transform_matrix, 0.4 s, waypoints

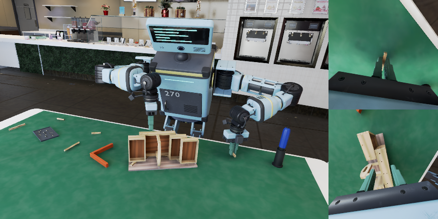R 500 -45 939, 2 1 -100, -90 -43 -2, 44. L 350 342 787, 0 0 -100, -47 88 0, 8. Base. Camera 1344 276 1386, -89 -27 -38, -30 95 3
right matrix: 0.428 -0.904 0.016 0.500 -0.904 -0.428 0.015 -0.045 -0.006 -0.021 -1.000 0.939; gripper: 0.044
left matrix: -0.881 -0.473 -0.003 0.350 -0.473 0.881 0.003 0.342 0.001 0.003 -1.000 0.787; gripper: 0.008
base: 0.000 0.000 0.000

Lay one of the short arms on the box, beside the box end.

right matrix: 0.420 -0.908 -0.014 0.499 -0.905 -0.419 0.071 -0.028 -0.070 -0.018 -0.997 0.943; gripper: 0.049
left matrix: -0.889 -0.457 0.026 0.368 -0.456 0.881 -0.125 0.318 0.034 -0.123 -0.992 0.858; gripper: 0.005
